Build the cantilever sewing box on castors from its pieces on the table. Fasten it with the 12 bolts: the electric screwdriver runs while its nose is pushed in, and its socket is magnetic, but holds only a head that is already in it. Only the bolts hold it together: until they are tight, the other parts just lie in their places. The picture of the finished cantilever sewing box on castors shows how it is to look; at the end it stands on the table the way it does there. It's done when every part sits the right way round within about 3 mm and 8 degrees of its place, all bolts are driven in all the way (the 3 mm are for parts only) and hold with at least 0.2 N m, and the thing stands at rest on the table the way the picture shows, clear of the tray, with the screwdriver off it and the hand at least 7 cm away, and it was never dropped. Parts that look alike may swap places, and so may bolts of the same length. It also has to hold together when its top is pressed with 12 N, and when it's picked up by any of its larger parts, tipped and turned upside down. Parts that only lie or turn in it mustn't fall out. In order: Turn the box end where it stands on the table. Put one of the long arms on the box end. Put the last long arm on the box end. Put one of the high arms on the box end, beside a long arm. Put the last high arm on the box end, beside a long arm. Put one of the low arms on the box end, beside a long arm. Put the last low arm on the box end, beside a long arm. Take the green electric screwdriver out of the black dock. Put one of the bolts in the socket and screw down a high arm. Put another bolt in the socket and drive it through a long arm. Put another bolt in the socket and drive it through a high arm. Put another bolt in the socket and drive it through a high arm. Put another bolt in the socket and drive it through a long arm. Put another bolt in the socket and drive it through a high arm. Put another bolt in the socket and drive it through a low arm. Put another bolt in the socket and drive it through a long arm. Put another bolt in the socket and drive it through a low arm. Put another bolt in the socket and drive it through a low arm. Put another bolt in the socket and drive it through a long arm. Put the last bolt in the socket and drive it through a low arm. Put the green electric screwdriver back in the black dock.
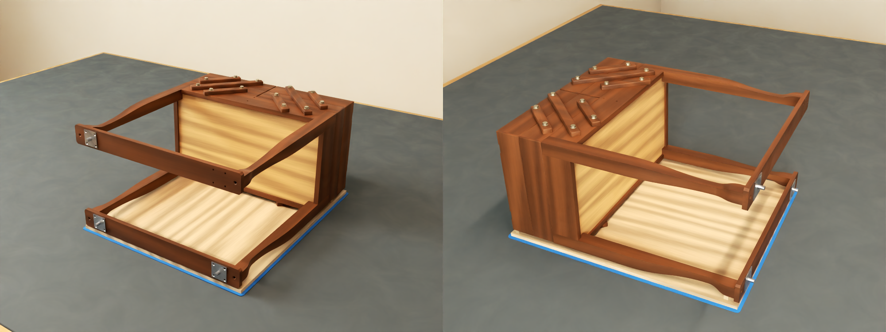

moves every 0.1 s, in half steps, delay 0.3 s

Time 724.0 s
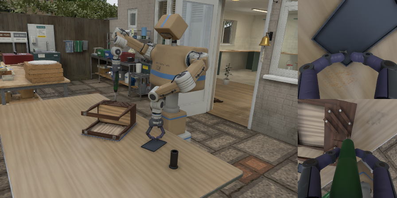C515 R442585656498600500516501599023t500481645i500520646e441498708 L516654577500600500401500488010t500514630i500487630e551554549

L506496502500564500500
L506494502500564500500
L506494502500566500500
L504496501500564500500
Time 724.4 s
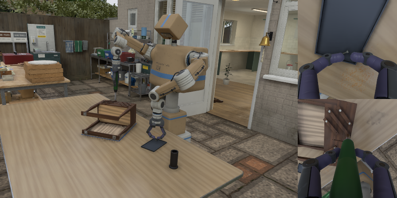C515 R442585656498600500516501599023t500481645i500520646e441498708 L517654577500600500406500533010t500514630i500487630e549551549

L504496501500564500500
L506496502500564500500
L505496503500562500500
L502496501500546500500
